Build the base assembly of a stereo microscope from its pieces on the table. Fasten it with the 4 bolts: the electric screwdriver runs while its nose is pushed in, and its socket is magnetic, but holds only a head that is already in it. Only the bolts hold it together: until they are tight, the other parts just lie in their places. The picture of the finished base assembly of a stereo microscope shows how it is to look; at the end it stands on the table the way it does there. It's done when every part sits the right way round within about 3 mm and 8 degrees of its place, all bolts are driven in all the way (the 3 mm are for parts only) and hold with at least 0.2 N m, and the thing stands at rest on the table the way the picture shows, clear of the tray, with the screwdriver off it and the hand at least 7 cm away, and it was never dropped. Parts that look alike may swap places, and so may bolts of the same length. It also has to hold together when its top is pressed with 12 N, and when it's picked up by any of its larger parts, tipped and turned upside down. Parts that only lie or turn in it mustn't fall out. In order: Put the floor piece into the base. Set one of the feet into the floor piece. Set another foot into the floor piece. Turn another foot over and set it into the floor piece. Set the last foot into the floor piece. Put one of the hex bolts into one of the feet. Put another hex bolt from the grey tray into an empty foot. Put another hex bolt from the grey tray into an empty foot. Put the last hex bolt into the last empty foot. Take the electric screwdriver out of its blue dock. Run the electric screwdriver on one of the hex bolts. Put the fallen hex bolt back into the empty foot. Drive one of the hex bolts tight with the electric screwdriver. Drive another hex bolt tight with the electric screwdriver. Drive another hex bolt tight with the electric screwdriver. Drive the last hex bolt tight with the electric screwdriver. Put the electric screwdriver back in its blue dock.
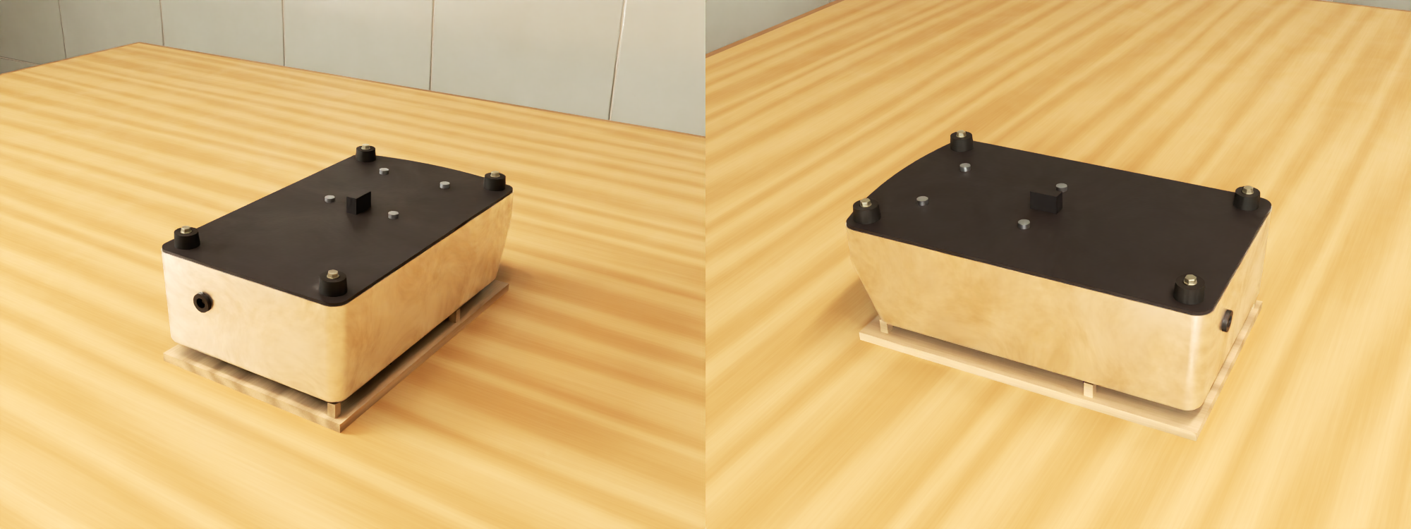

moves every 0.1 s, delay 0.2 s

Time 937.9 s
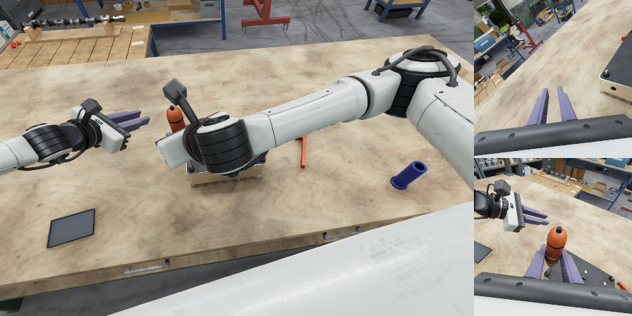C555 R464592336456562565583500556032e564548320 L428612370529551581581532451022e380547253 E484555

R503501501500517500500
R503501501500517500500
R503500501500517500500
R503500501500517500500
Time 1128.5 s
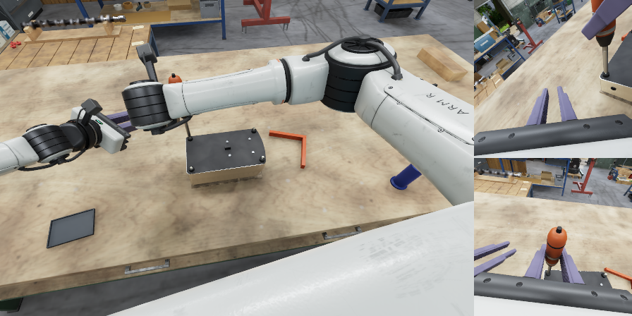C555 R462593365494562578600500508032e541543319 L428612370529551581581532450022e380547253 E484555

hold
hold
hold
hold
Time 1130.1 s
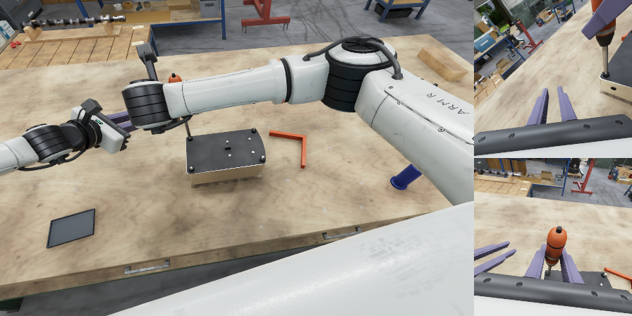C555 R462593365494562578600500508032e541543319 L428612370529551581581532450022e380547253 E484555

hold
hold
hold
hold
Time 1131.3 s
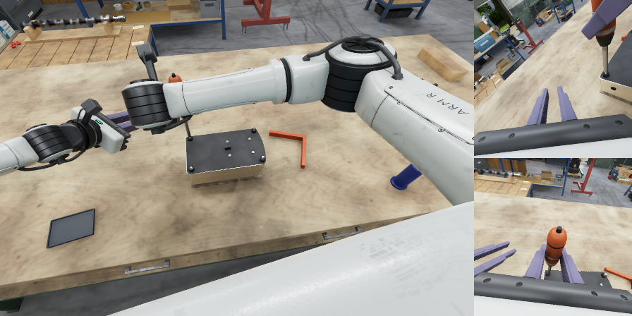C555 R462593365494562578600500508032e541543319 L428612370529551581581532450022e380547253 E484555

hold
hold
R500500499
hold
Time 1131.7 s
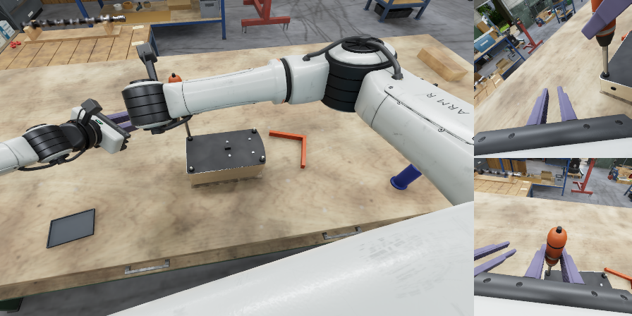C555 R462593365494562578600500508032e541543319 L428612370529551581581532450022e380547253 E484555

hold
hold
hold
hold
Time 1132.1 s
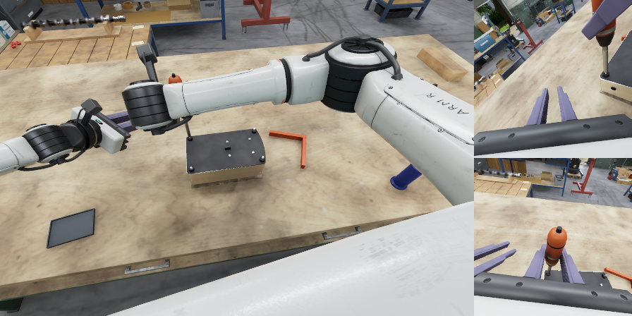C555 R462593365494562578600500508032e541543319 L428612370529551581581532450022e380547253 E484555

hold
hold
hold
hold
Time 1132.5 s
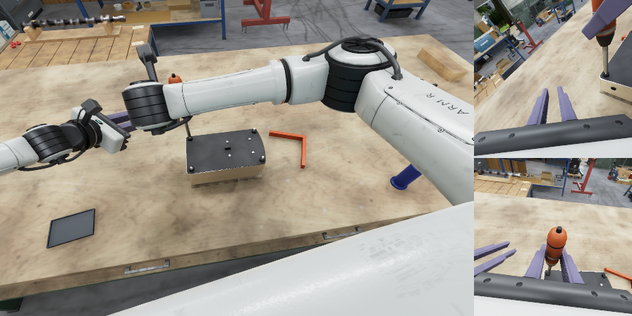C555 R462593365494562578600500508032e541543319 L428612370529551581581532450022e380547253 E484555

hold
hold
hold
hold
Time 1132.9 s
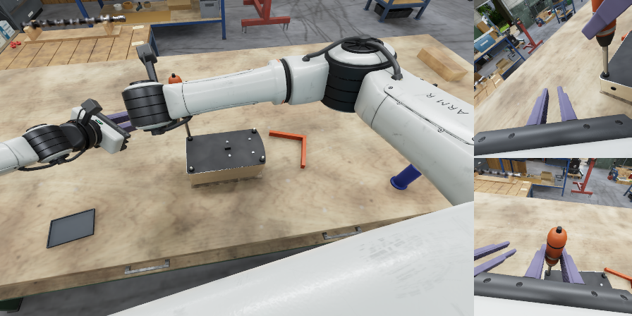C555 R462593365494562578600500508032e541543319 L428612370529551581581532450022e380547253 E484555

hold
hold
hold
hold
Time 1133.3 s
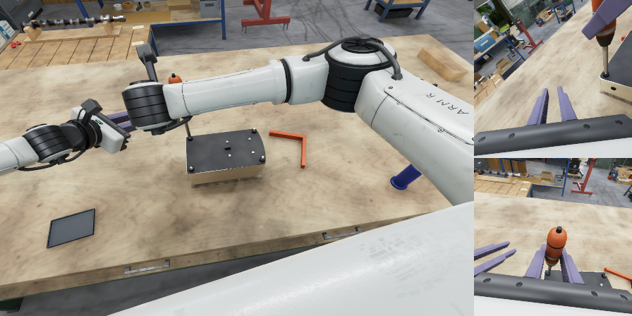C555 R462593365494562578600500508032e541543319 L428612370529551581581532450022e380547253 E484555

hold
hold
hold
hold
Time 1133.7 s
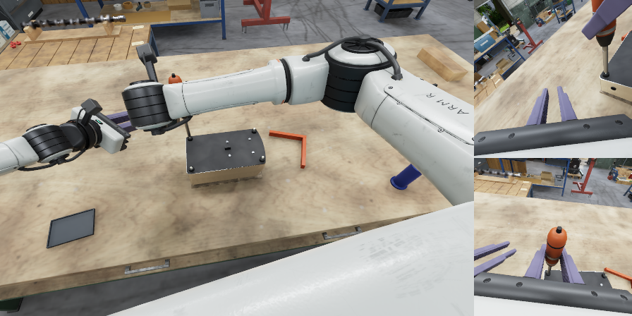C555 R462593365494562578600500508032e541543319 L428612370529551581581532450022e380547253 E484555

hold
hold
hold
hold
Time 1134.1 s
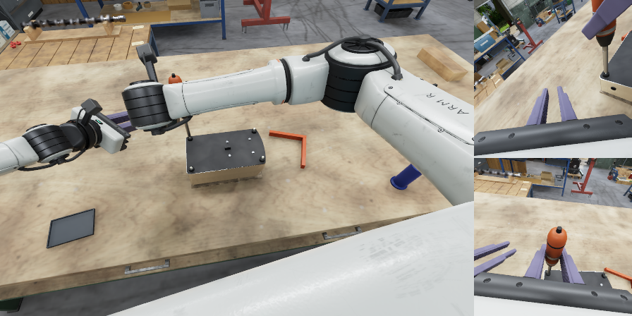C555 R462593365494562578600500508032e541543319 L428612370529551581581532450022e380547253 E484555

hold
hold
hold
hold
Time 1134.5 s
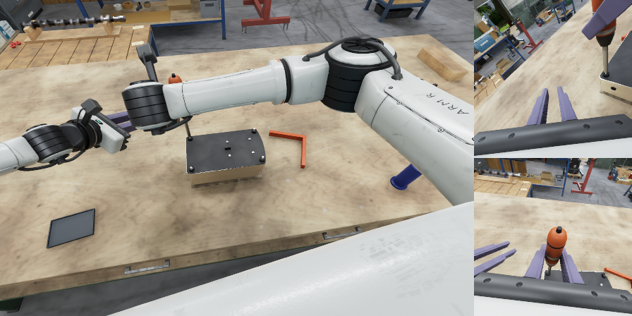C555 R462593365494562578600500508032e541543319 L428612370529551581581532450022e380547253 E484555

hold
hold
hold
hold
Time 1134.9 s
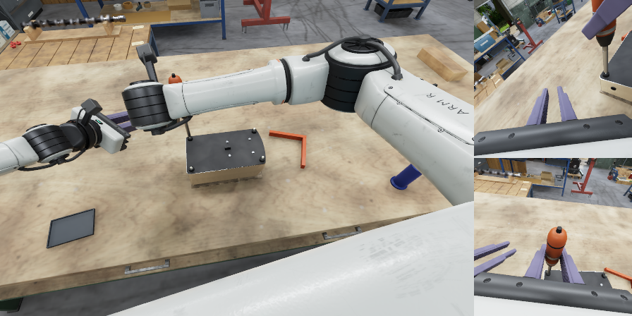C555 R462593365494562578600500508032e541543319 L428612370529551581581532450022e380547253 E484555

hold
hold
hold
hold
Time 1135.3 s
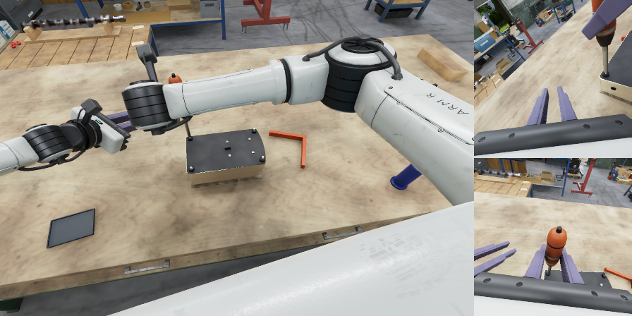C555 R462593365494562578600500508032e541543319 L428612370529551581581532450022e380547253 E484555

hold
hold
hold
hold
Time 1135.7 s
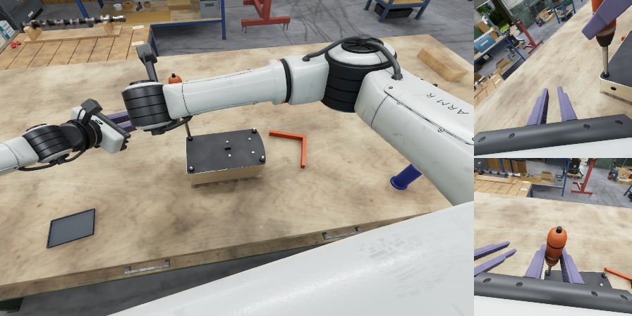C555 R462593365494562578600500508032e541543319 L428612370529551581581532450022e380547253 E484555

hold
hold
hold
hold
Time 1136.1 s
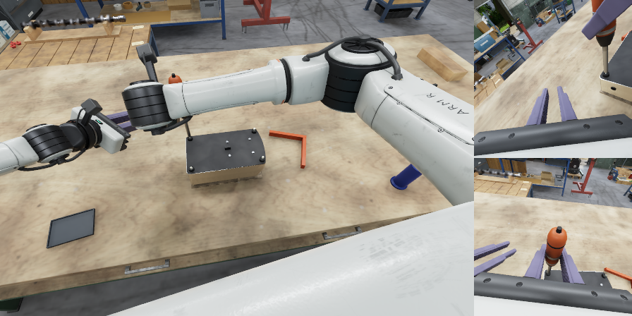C555 R462593365494562578600500508032e541543319 L428612370529551581581532450022e380547253 E484555

hold
hold
hold
hold
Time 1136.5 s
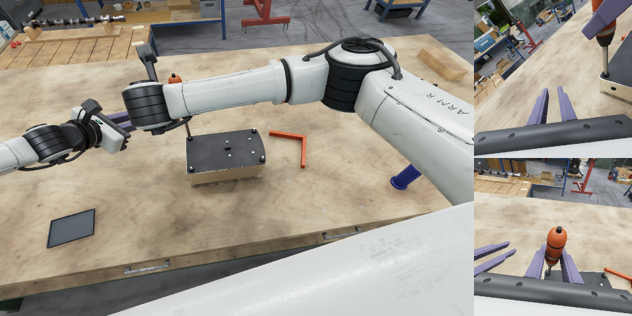C555 R462593365494562578600500508032e541543319 L428612370529551581581532450022e380547253 E484555

hold
hold
hold
hold
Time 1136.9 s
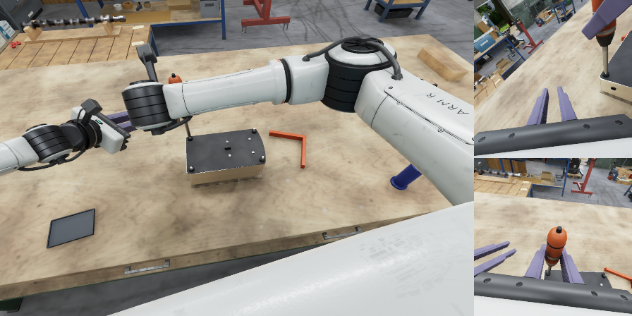C555 R462593365494562578600500508032e541543319 L428612370529551581581532450022e380547253 E484555

hold
hold
hold
hold
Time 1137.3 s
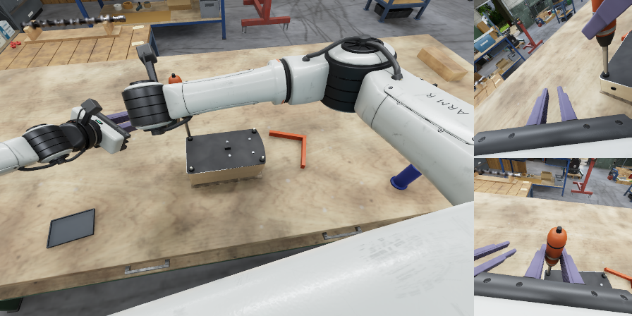C555 R462593365494562578600500508032e541543319 L428612370529551581581532450022e380547253 E484555

hold
hold
hold
hold
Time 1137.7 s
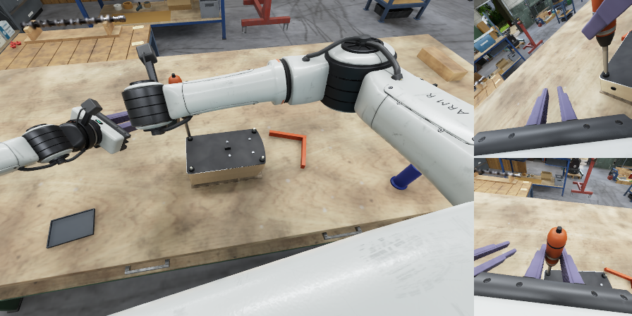C555 R462593365494562578600500508032e541543319 L428612370529551581581532450022e380547253 E484555

hold
hold
hold
hold
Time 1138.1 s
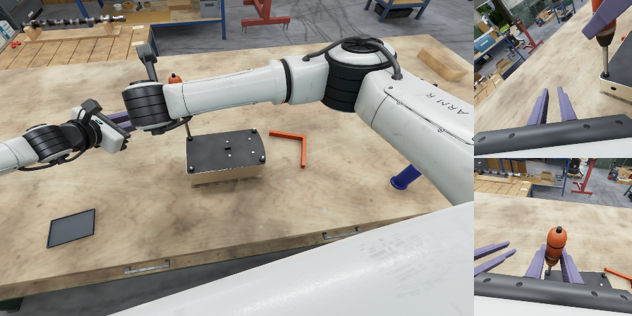C555 R462593365494562578600500508032e541543319 L428612370529551581581532450022e380547253 E484555

hold
hold
hold
hold
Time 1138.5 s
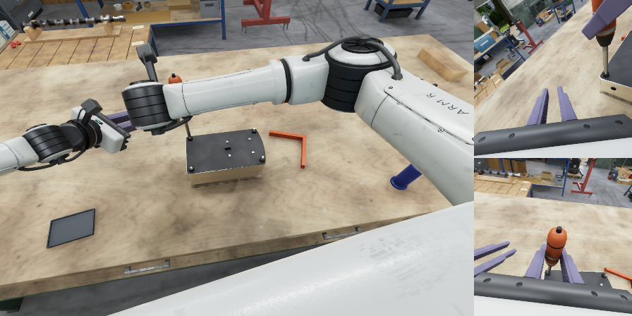C555 R462593365494562578600500508032e541543319 L428612370529551581581532450022e380547253 E484555

hold
hold
hold
hold
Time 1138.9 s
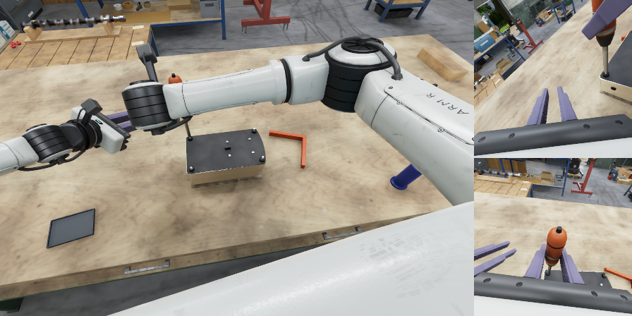C555 R462593365494562578600500508032e541543319 L428612370529551581581532450022e380547253 E484555

hold
hold
hold
hold
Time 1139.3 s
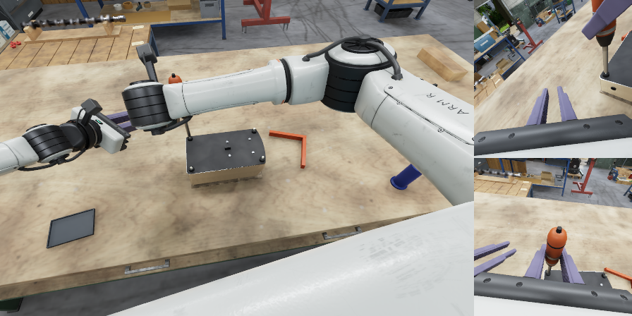C555 R462593365494562578600500508032e541543319 L428612370529551581581532450022e380547253 E484555

hold
hold
hold
hold
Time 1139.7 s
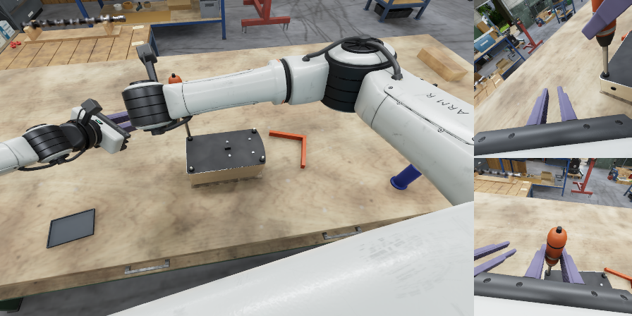C555 R462593365494562578600500508032e541543319 L428612370529551581581532450022e380547253 E484555

hold
hold
hold
hold
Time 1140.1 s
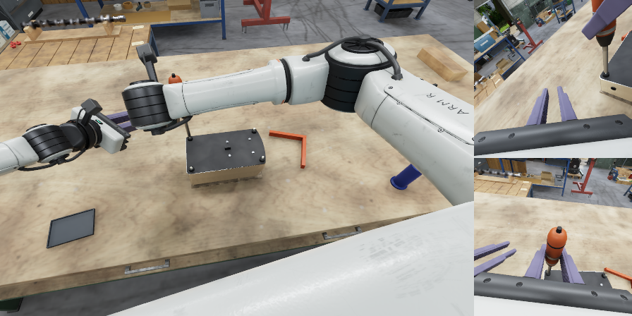C555 R462593365494562578600500508032e541543319 L428612370529551581581532450022e380547253 E484555

hold
hold
hold
hold
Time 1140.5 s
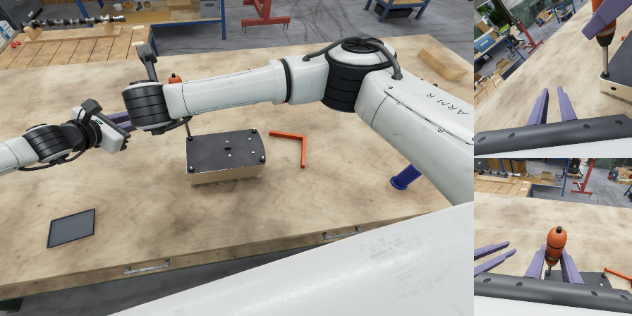C555 R462593365494562578600500508032e541543319 L428612370529551581581532450022e380547253 E484555

hold
hold
hold
hold
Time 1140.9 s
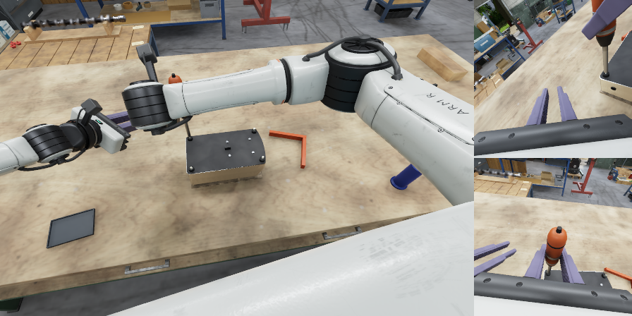C555 R462593365494562578600500508032e541543319 L428612370529551581581532450022e380547253 E484555

hold
hold
hold
hold
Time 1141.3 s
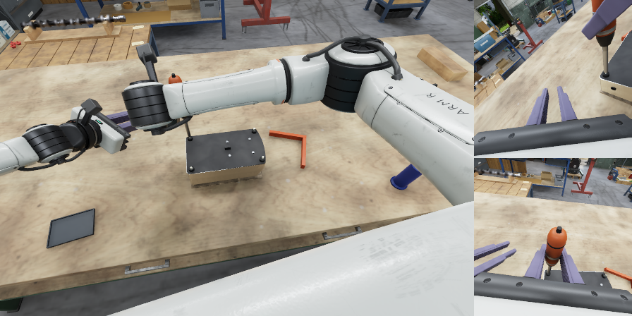C555 R462593365494562578600500508032e541543319 L428612370529551581581532450022e380547253 E484555

hold
hold
hold
hold
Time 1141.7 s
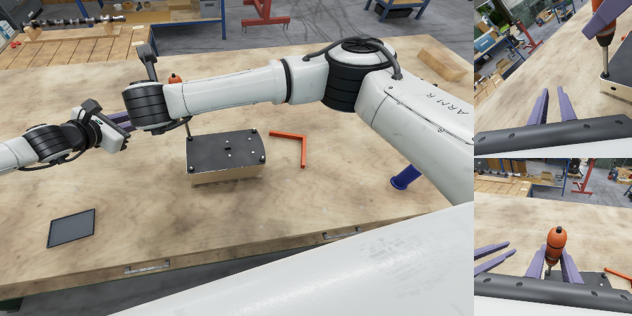C555 R462593365494562578600500508032e541543319 L428612370529551581581532450022e380547253 E484555

hold
hold
hold
hold
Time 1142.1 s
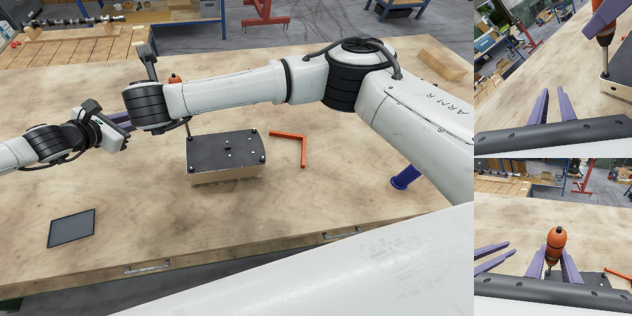C555 R462593365494562578600500508032e541543319 L428612370529551581581532450022e380547253 E484555

hold
hold
hold
hold
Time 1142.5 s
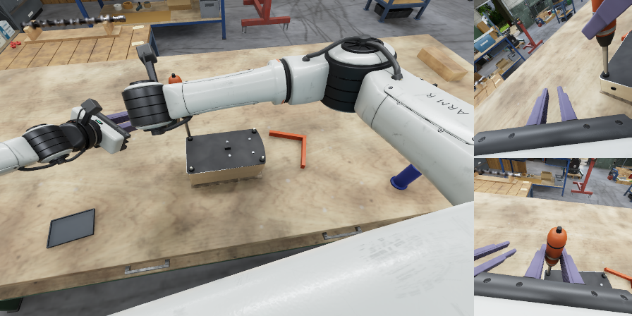C555 R462593365494562578600500508032e541543319 L428612370529551581581532450022e380547253 E484555

hold
hold
hold
hold
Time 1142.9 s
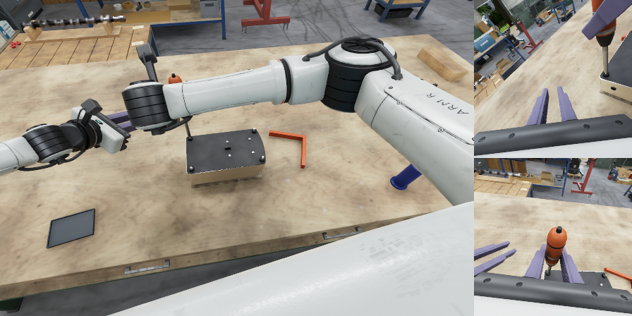C555 R462593365494562578600500508032e541543319 L428612370529551581581532450022e380547253 E484555

hold
hold
hold
hold
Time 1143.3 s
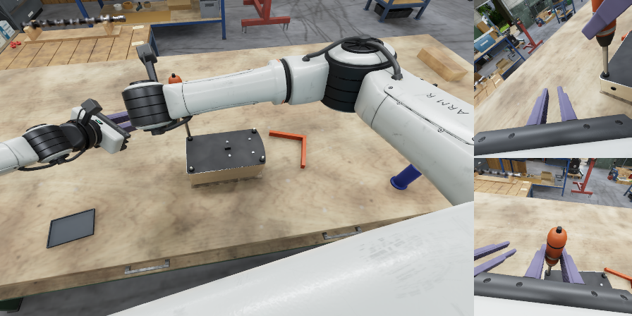C555 R462593365494562578600500508032e541543319 L428612370529551581581532450022e380547253 E484555

hold
hold
hold
hold
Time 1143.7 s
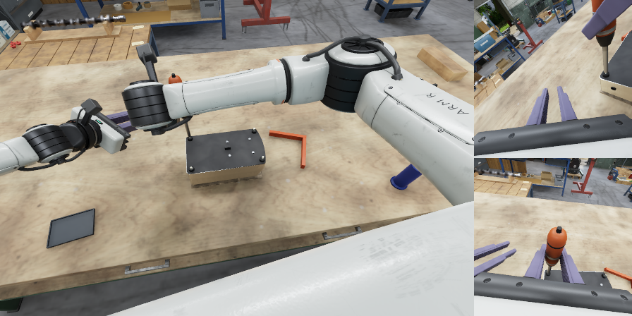C555 R462593365494562578600500508032e541543319 L428612370529551581581532450022e380547253 E484555

hold
hold
hold
R501502500
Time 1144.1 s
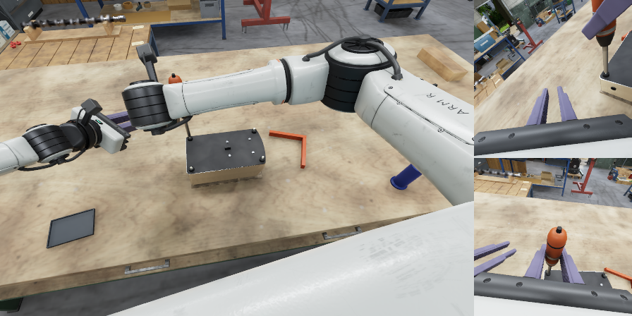C555 R462593365494562578600500508032e541543319 L428612370529551581581532450022e380547253 E484555

R501504499
hold
R500505499499500499500
hold
